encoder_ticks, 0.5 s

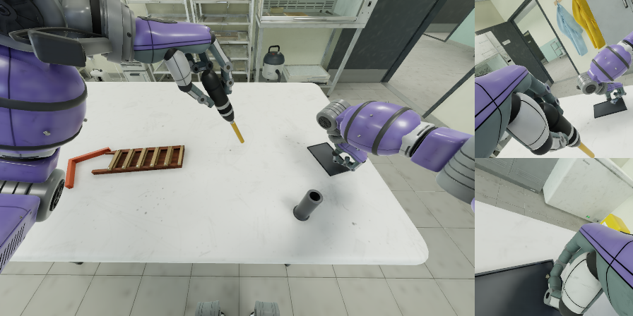R joints 103 43 -89 69 60 -108 146, 533 -383 772, -1 -3 -100, -48 -88 4, 0, tips 18 38 106, 19 51 108, 7 43 69, -10 41 62. L joints 87 35 -23 128 75 -80 16, 461 36 1091, 19 -39 -90, -54 73 -43, 22, tips 15 -25 124, 24 -62 125, 6 -61 126, -10 -43 56. Torso joints 360. Base. Head 0 50. Camera 183 0 1234, 64 0 -77, 0 -100 0
3219,2533,1038,2838,2727,824,3710,0,18,38,106,19,51,108,7,43,69,-10,41,62,3036,2450,1784,3499,2905,1134,2232,22,15,-25,124,24,-62,125,6,-61,126,-10,-43,56,360,0,0,2048,2048,2617

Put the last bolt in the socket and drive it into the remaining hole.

3246,2598,1033,2970,2723,840,3714,0,18,40,106,20,48,106,7,43,70,-10,41,61,3097,2438,1785,3474,2931,1105,2252,7,16,-47,118,22,-53,122,6,-50,121,-10,-43,56,361,0,0,2048,2048,2617
